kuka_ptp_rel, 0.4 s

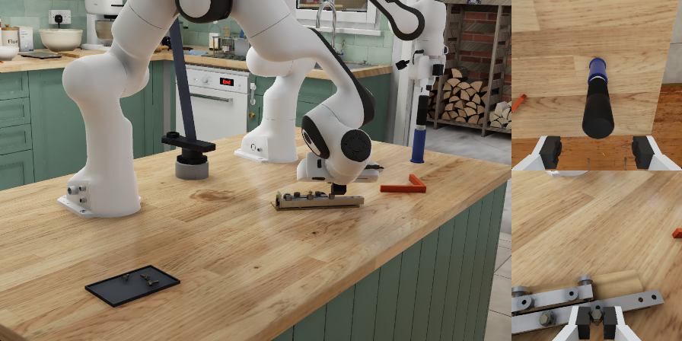R joints 13 38 15 112 55 64 36, 478 17 843, -55 65 -52, 77 64 0, 11. L joints 17 -10 -56 137 -11 49 -35, 430 666 1015, 0 0 -100, 5 100 0, 62. Camera 1260 -1361 1295, -58 77 -27, 79 61 3

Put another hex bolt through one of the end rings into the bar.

R: PTP_REL {A1 0.83, A2 1.01, A3 0.63, A4 0.01, A5 0.84, A6 -1.54, A7 -0.33}
R: GRIP(0.0)
